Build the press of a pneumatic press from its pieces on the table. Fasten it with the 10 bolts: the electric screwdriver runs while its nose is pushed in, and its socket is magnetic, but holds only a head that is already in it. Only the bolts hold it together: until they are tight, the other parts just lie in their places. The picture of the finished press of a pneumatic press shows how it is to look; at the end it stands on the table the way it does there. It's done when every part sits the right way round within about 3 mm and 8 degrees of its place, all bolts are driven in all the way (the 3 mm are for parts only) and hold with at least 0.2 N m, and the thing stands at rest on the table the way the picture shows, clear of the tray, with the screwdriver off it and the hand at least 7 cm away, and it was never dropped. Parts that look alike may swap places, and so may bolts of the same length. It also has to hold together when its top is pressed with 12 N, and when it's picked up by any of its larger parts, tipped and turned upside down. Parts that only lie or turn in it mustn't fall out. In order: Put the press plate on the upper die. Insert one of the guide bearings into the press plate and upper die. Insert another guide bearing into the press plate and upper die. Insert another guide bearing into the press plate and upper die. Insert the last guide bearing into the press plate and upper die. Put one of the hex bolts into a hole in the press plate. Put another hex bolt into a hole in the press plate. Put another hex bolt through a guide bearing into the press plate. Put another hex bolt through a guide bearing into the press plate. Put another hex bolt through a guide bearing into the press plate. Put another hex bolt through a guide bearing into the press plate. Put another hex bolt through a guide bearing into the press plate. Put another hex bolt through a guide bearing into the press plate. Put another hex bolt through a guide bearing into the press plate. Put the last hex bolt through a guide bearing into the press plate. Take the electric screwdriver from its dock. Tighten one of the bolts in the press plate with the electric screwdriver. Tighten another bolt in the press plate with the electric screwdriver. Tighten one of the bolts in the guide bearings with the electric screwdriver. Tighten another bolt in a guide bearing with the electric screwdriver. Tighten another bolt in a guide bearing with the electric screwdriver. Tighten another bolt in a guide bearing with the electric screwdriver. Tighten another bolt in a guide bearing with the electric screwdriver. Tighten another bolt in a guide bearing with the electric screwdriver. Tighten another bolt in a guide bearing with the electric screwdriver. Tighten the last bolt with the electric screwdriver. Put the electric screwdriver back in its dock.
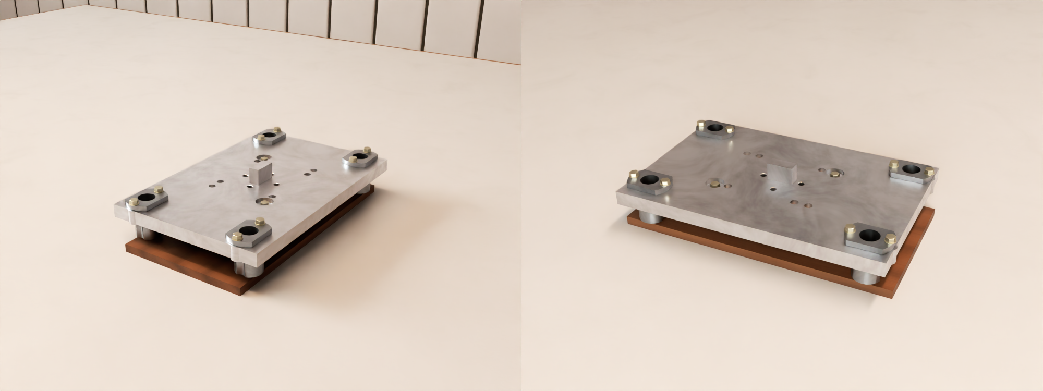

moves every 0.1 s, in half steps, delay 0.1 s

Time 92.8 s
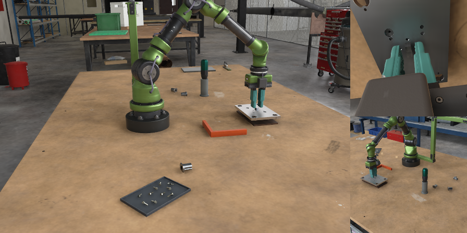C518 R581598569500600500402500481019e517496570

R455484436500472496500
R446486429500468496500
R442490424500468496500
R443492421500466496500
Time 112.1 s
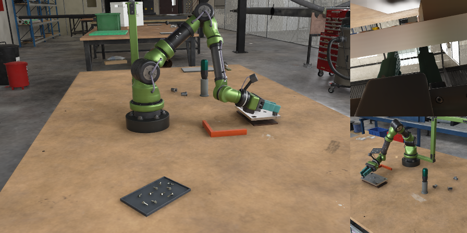C518 R596595553593532516483500599029e527508578

R502510499498500512500
R502512499497500514500
R500512500496500512500
R500508500499500509500
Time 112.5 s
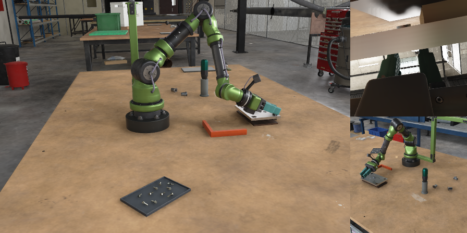C518 R597598554590540516483500598029e526507578

R500508500500500504500
R500510500
R499510498
R499504498
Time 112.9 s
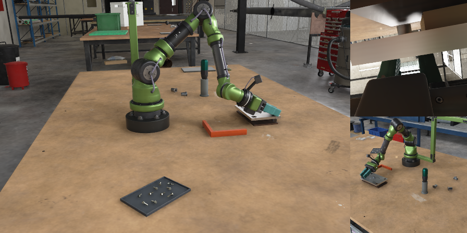C518 R597599553589542516482500598029e526507577

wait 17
R500504500499500503514
R500504500499500503508
hold
hold
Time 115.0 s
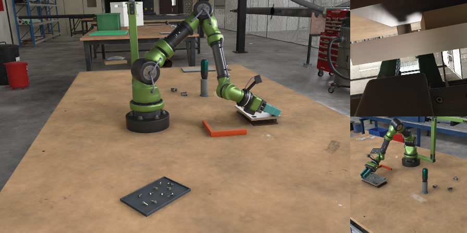C518 R597599553589542516482500598029e526507577

hold
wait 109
R498502501
R498494501
R498486501500500500500
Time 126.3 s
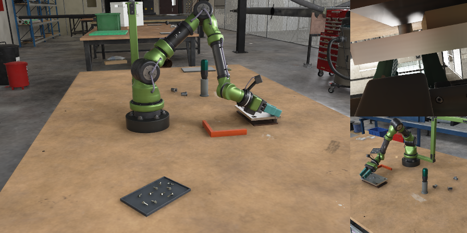C518 R597599553589543516483500598037e526507577

R492480507504498500500e483482500
R482478515508494503503
R467480526514488508500
R454482535517482510500
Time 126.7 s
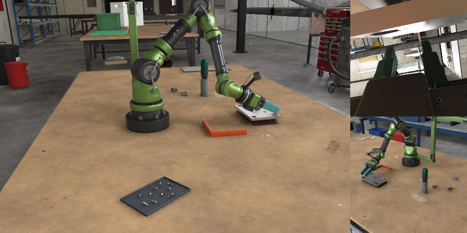C518 R595595555588543519481497598037e523503576

R444484548517476515500
R436488555515470518500
R432492557513464516500
R431494559510462515500
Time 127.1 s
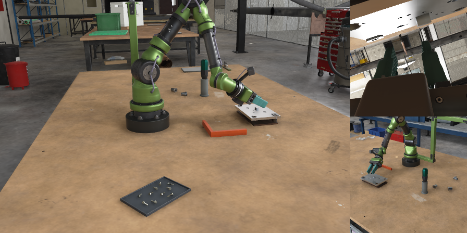C518 R582592564578549539465483592037e515494570

R434496561508460514500
R433496559503456512500
R431498555499454509500
R432498552498452507500
